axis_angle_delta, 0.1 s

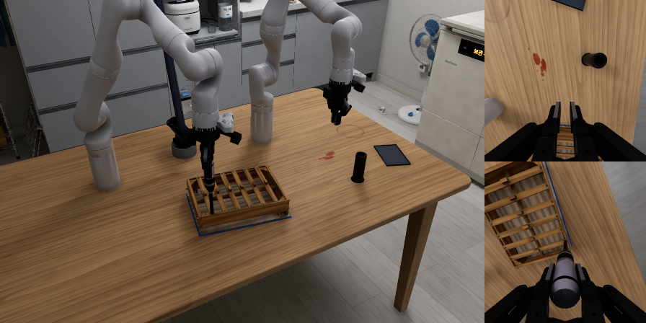R 482 -101 243, 0 0 -100, 87 -50 0, 31. L 400 430 231, 0 0 -100, 99 -12 0, 14. Camera 1466 -515 955, -74 39 -55, 48 88 -1

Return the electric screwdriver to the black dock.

right position: -0.1 -0.1 -0.6; rotation: -0.63 0.77 -0.06 0.4; gripper: 2.1
left position: 0.0 0.0 0.0
